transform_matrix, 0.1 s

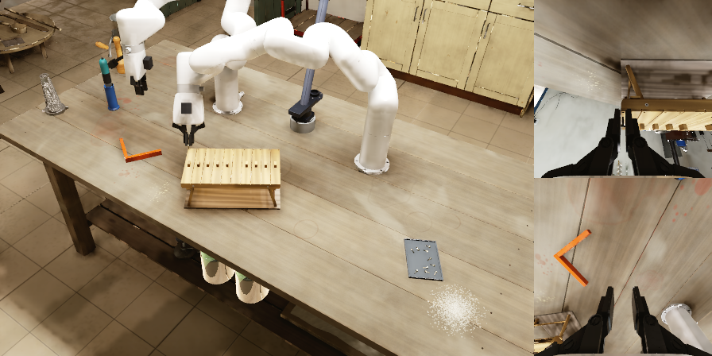R 371 -480 200, 0 0 -100, -92 -39 0, 24. L 460 -177 144, 46 30 -84, -56 83 -1, 6. Camera 1419 793 1126, -63 -42 -65, -56 83 0
right matrix: 0.394 -0.919 0.001 0.371 -0.919 -0.394 0.001 -0.480 -0.001 -0.002 -1.000 0.200; gripper: 0.024
left matrix: -0.690 -0.560 0.458 0.460 -0.472 0.828 0.302 -0.177 -0.548 -0.008 -0.836 0.144; gripper: 0.006

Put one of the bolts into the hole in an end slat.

right matrix: 0.394 -0.919 0.001 0.370 -0.919 -0.394 0.001 -0.480 -0.001 -0.002 -1.000 0.200
left matrix: -0.690 -0.560 0.458 0.458 -0.472 0.828 0.302 -0.177 -0.548 -0.008 -0.836 0.142; gripper: 0.000
